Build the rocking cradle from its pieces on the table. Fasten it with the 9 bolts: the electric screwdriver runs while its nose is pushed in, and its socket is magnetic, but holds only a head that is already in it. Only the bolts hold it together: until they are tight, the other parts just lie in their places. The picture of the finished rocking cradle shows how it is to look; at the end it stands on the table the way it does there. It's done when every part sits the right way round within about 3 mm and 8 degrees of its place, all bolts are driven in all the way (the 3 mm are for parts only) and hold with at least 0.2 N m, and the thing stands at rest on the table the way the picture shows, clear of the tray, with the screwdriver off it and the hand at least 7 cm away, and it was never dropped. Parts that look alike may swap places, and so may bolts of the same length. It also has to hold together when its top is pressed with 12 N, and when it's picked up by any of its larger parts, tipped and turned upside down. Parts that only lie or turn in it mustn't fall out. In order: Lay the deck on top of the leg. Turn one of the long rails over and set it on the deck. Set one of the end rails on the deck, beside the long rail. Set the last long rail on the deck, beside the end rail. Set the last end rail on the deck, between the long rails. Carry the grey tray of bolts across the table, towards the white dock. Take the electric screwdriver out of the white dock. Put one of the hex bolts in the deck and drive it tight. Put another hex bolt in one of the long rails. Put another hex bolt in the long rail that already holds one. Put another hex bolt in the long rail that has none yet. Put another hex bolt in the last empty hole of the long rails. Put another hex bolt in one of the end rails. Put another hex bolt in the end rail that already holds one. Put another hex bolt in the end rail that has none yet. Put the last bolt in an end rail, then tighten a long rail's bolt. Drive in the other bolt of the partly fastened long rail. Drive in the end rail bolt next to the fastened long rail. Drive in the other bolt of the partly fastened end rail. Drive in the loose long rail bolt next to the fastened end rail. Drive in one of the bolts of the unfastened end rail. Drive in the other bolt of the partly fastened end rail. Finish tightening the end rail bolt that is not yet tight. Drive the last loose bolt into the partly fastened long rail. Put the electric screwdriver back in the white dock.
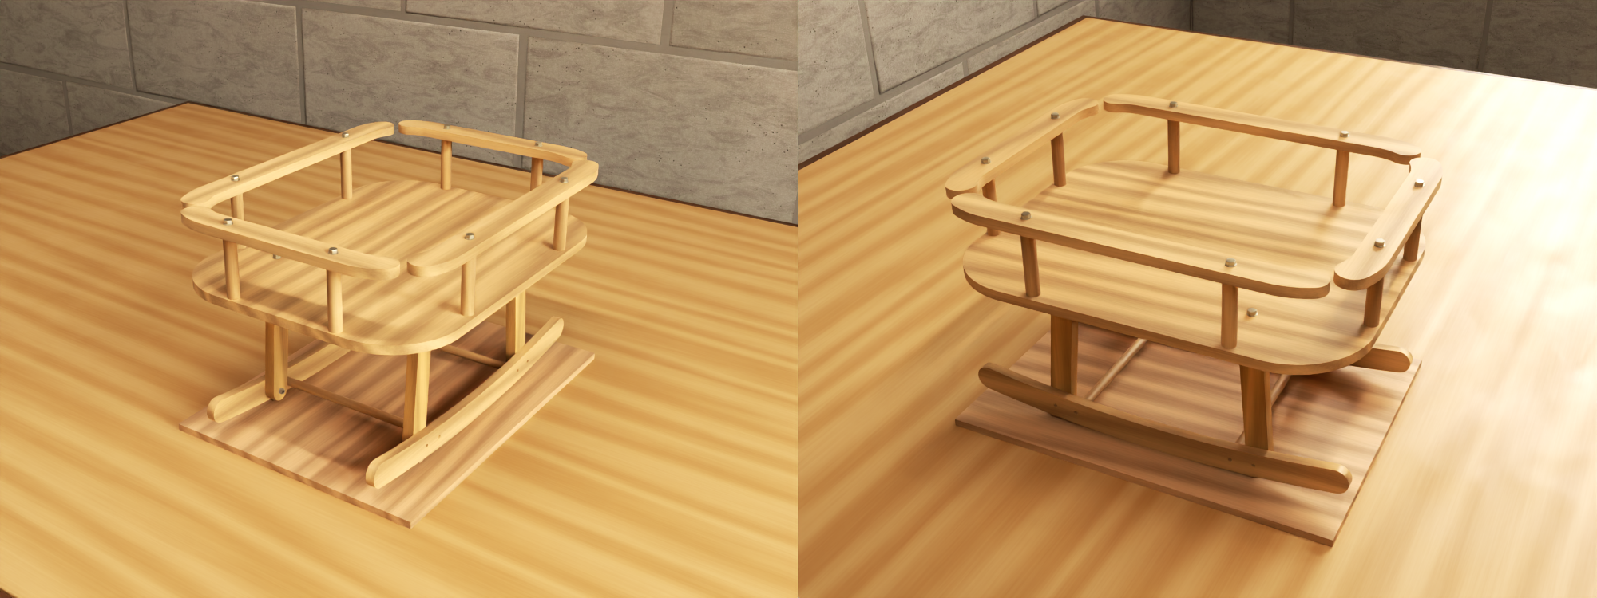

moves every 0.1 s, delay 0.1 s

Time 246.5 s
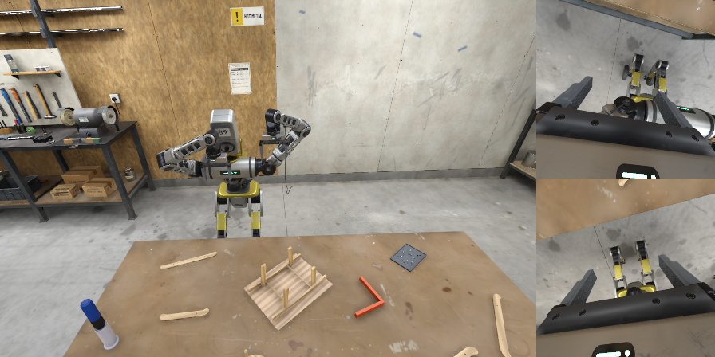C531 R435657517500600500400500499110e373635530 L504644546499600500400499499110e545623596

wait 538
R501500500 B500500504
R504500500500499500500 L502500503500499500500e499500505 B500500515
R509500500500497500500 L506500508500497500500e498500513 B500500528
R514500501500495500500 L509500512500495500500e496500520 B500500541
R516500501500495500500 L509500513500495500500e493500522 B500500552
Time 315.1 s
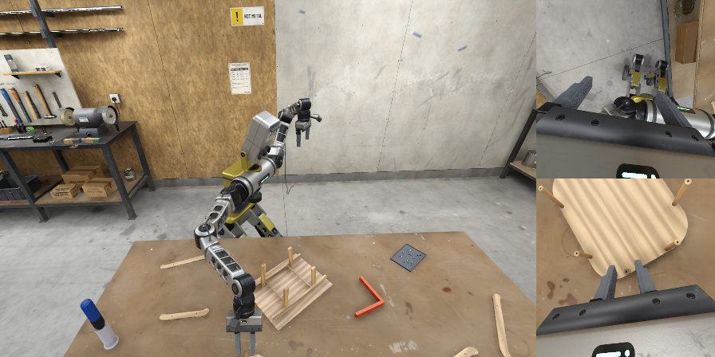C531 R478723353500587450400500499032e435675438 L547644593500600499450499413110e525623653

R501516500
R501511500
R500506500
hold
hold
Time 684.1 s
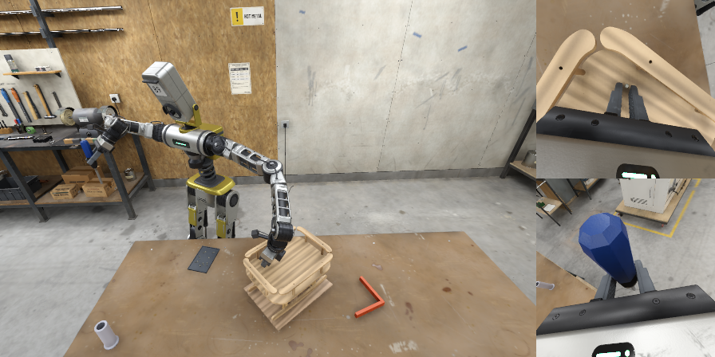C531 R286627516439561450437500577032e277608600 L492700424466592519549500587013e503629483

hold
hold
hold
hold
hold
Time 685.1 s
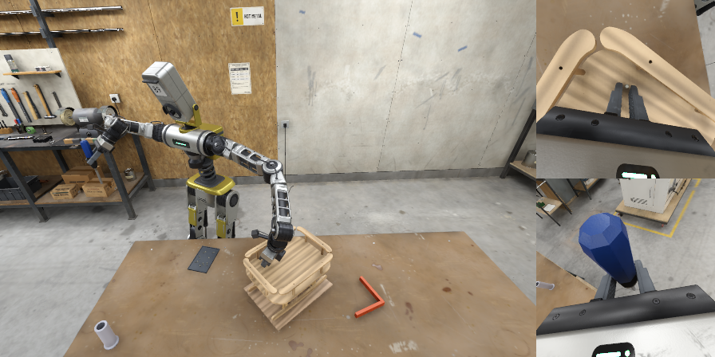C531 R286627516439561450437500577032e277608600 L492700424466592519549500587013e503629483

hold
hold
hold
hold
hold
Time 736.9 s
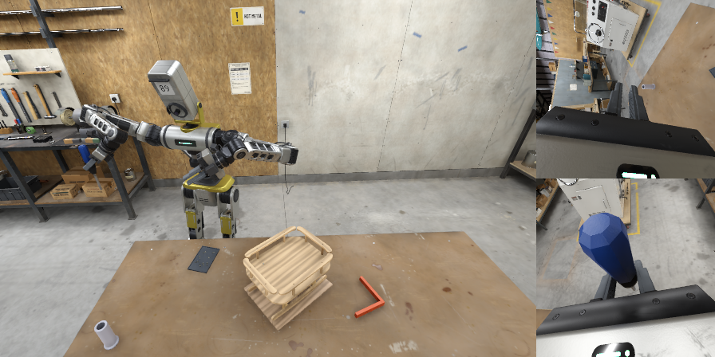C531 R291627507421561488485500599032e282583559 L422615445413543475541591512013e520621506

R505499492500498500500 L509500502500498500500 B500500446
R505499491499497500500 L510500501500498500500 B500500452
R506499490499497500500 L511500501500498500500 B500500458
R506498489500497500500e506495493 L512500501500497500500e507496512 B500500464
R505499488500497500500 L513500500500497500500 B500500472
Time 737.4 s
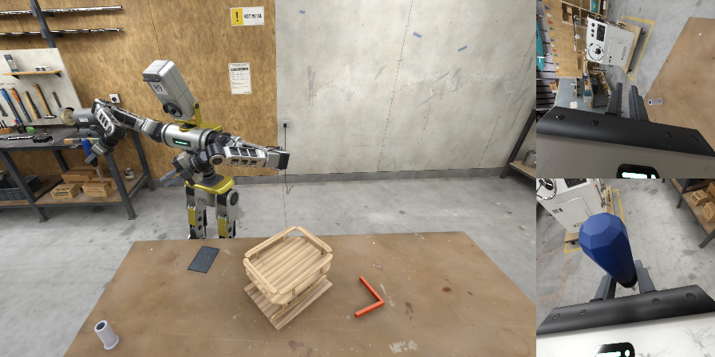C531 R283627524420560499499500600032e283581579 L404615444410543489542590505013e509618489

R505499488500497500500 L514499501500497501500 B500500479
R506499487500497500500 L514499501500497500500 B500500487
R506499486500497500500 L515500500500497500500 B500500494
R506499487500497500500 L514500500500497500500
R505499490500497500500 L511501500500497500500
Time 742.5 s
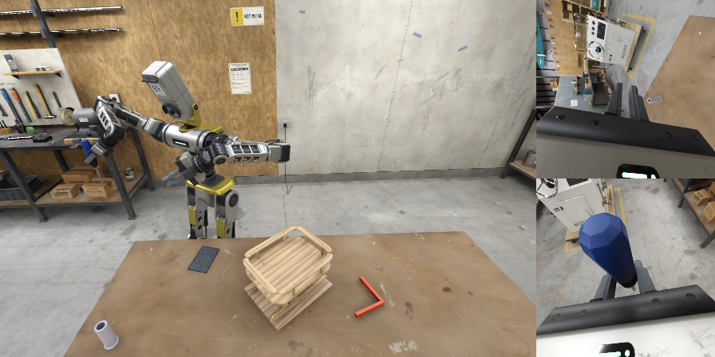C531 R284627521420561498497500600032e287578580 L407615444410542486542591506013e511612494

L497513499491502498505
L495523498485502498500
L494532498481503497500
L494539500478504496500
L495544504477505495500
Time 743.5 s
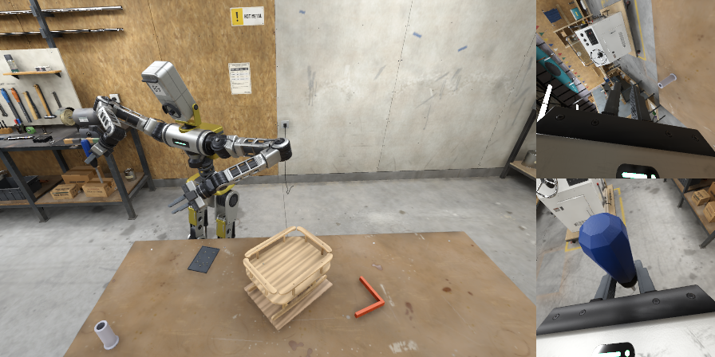C531 R284627521420561498497500600032e287578580 L403651448412539472548570447018e512611497

L503546515485505493497
L505544517487505493500e494502488
Re500500500 L506542517488504492500
L507544518488504491500
L508545517488504491500
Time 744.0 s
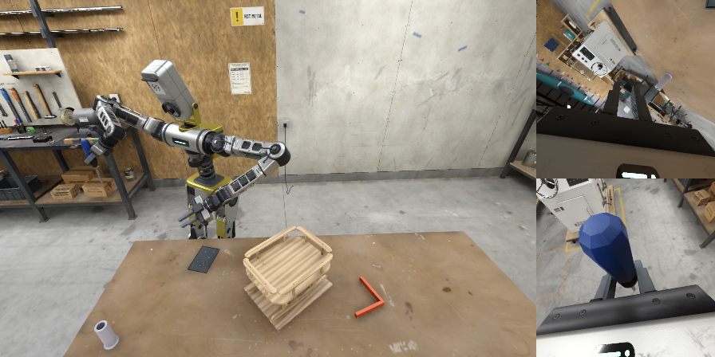C531 R284627521420560498497500600032e287578579 L404676457415542469549546426020e509614491

L510545516488503491500
L512546515489503490500
L512544514490503489500
L512543513491503489500
L513543514492503490500
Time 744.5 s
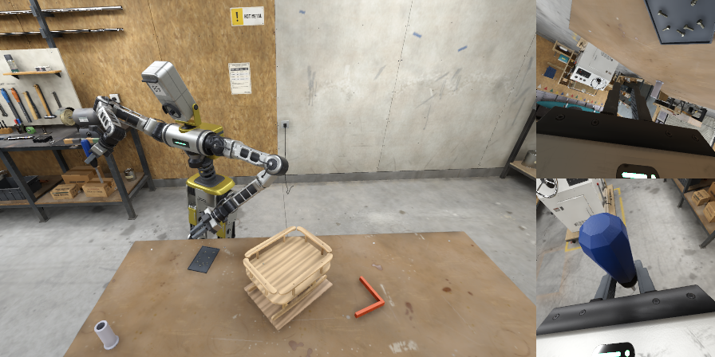C531 R284627521420561498497500600032e287578580 L410701466421549464550519415020e507625487

L513541514493502491500
L510537511494501493500
L506531507497501495500
L503525504499501497500
L501518501
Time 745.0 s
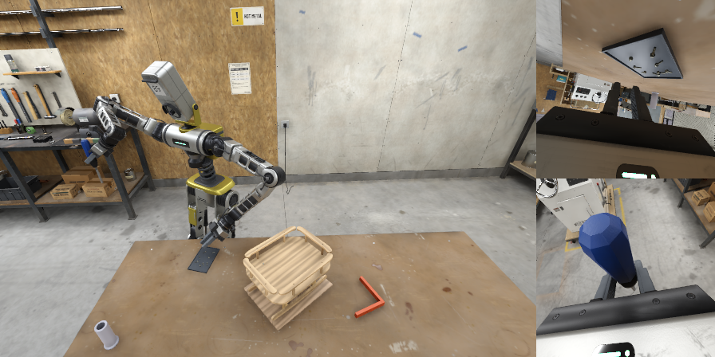C531 R284627521420561498497500600032e287578580 L416722472427556460548501412020e503638486

L500512500
L500507500
hold
L500500500
hold
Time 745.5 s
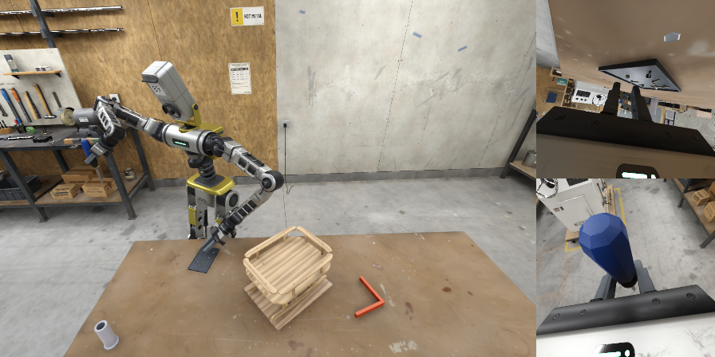C531 R284627521420561498497500600032e287578580 L416728472427556461548500412020e502642486

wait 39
L500500500500500500494
L500501500
L500503501500499500497
L501505501
L501506501500499500500
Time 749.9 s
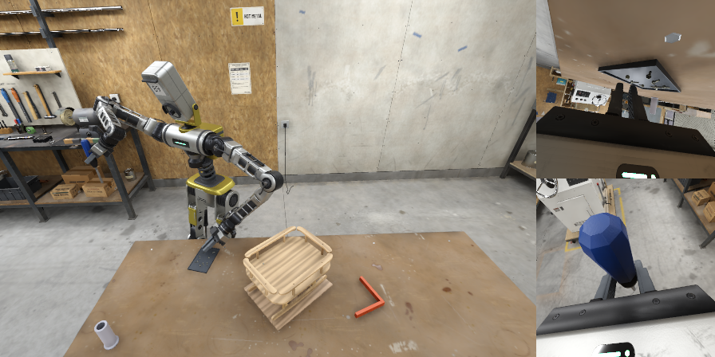C531 R284627521420561498497500600032e287578580 L416729472428556460548500412011e501643486

L500505500
L500504500
L500504500
L500504500
L500503500
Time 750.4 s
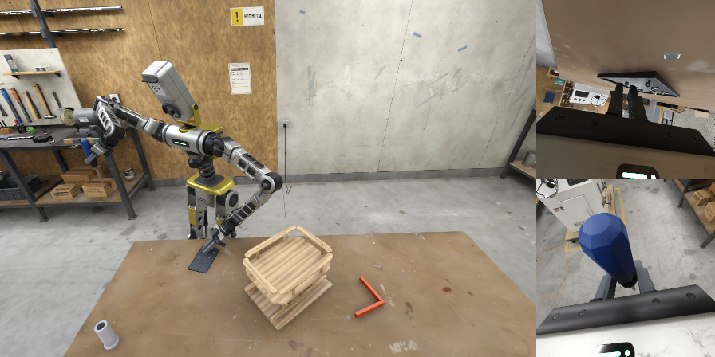C531 R284627521420561498497500600032e287578580 L416732472428556460549500413011e501645486

L500502501
L500502501
L500502500500499500500
hold
hold
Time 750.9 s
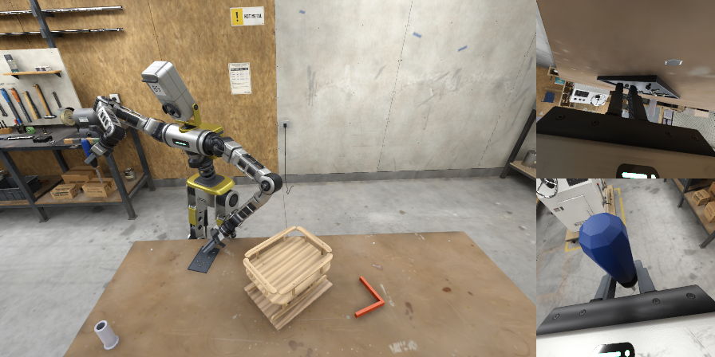C531 R284627521420561498497500600032e287578580 L416732472428556459549500413011e500646486

L501502501500500499489
hold
hold
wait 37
L501500500
L501497501
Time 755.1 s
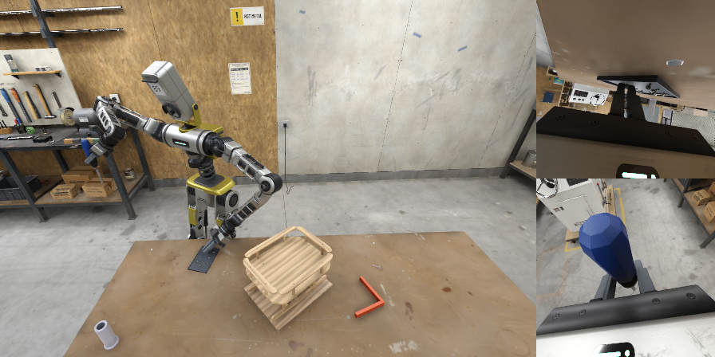C531 R284627521420561498497500600032e287578580 L416732472428556458550499413006e500646486

L501490500501501500500
L500482498
L501475495501502500500
L503468493501505499500
L504463490503507498500
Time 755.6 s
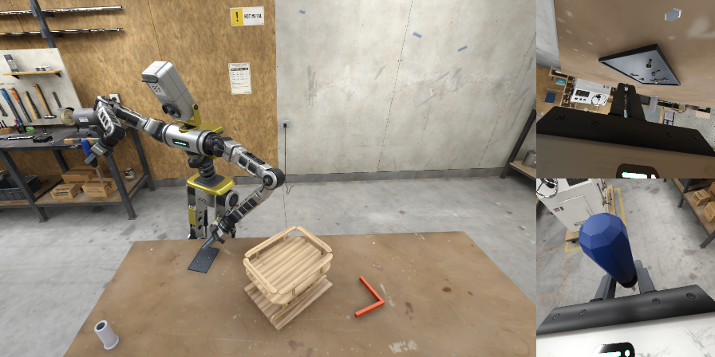C531 R284627521420561498497500600032e287578580 L416723471428557462547501412006e503639486

L505460486505509497500
L506462484505509496500
L508466484505508495500
L508467484505508495500
L510468483506508493500e499464502
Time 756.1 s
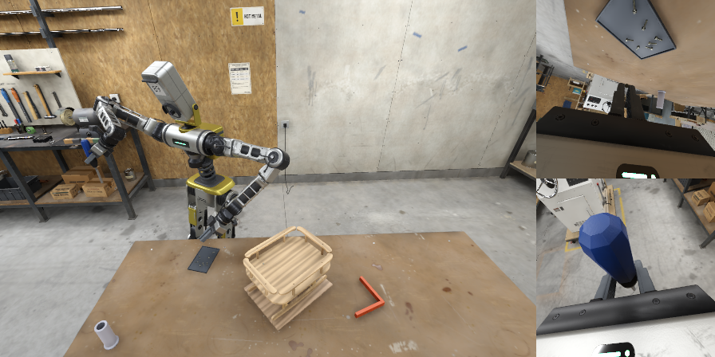C531 R284627521420560498497500600032e287578580 L420703463428566478533505406006e508618489

Re500500500 L512469482506507490500
L516471479507506488500e495471503
L520469477507505487500
L524469475507503485500
L528473473508501482500
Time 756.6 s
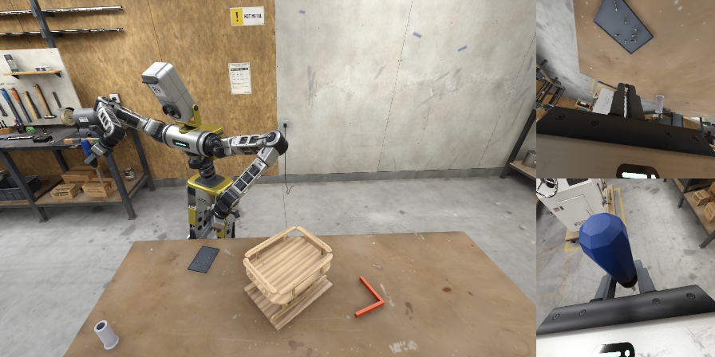C531 R284627521420561498497500600032e287579580 L428685451442581495524511404006e507601491

L533476472509499480500
L538477474508496479500
L542481476508493478500e492494488
L546486478509491477500
L549493481509488477500
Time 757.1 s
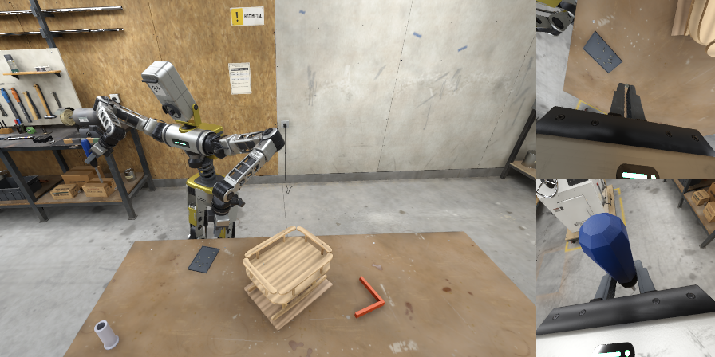C531 R284627521420560498497500600032e287578580 L448672436478597506536514408006e503596487

L550498486509485477500
L550502492509483477500
L548507499509482478500
L543513502507483481500
L536519503506486486500
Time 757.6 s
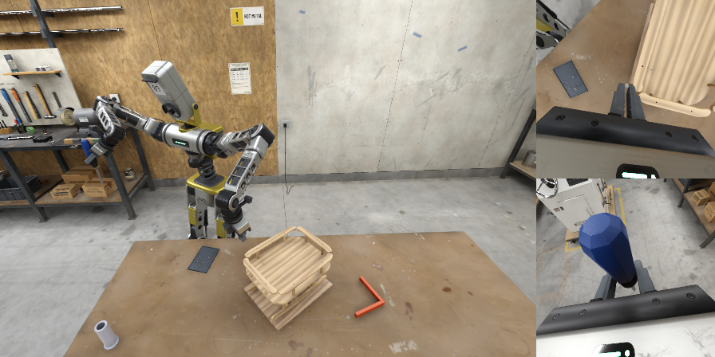C531 R284627521420561498497500600032e287578579 L475673431515596522567506426006e493589479

L526522502505490490500
L515521500502494494500
L506516500500497497500
L502510502
L500506501
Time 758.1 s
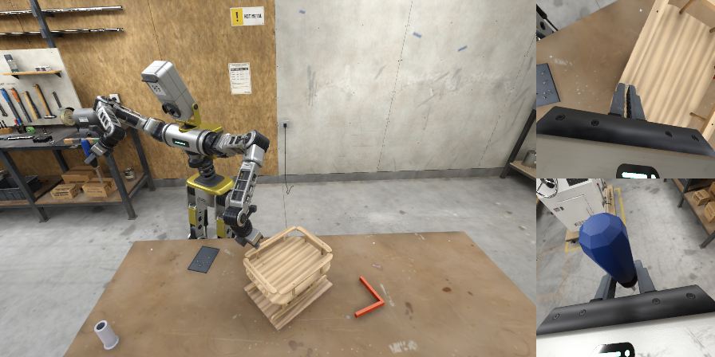C531 R284627521420561498497500600032e287578579 L485683431525592530577500437006e488593473

hold
hold
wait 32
L500500501
L500501501
L499502501
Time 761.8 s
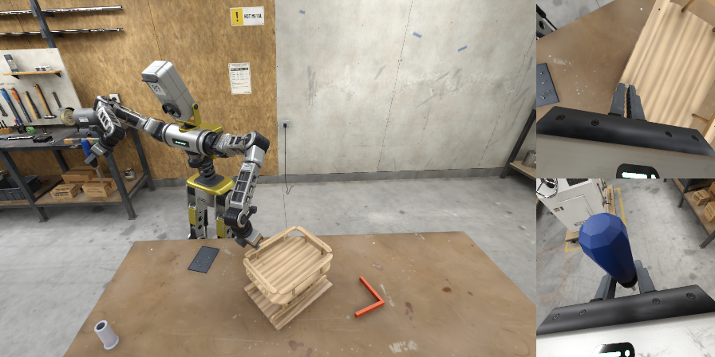C531 R284627521420561498497500600032e287578579 L485684432525592530577500437006e488593472

L499503501
hold
L500502500
L500502500
hold
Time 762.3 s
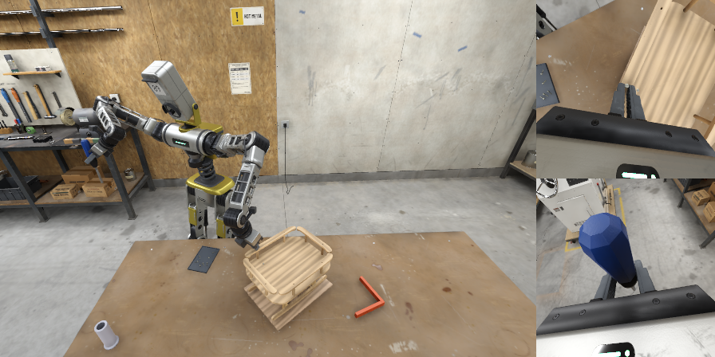C531 R284627521420561498497500600032e287578579 L484685432525592530577500437006e488594472

hold
L500502500500500501500
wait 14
L500501500
L500500500
L500498500
hold
hold
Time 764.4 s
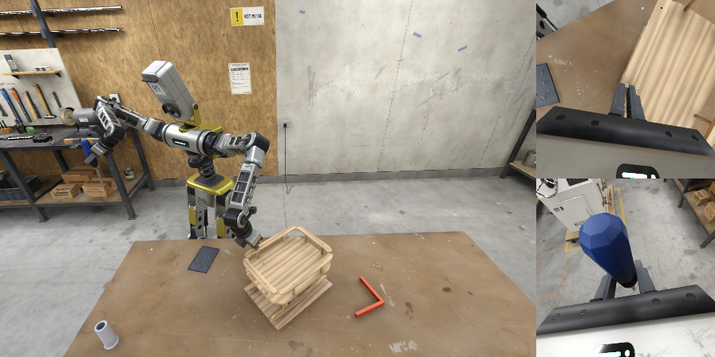C531 R284627521420561498497500600032e287578579 L484685432524592530577500436006e488594472

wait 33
L501501500
hold
L501502500
hold
L500501499
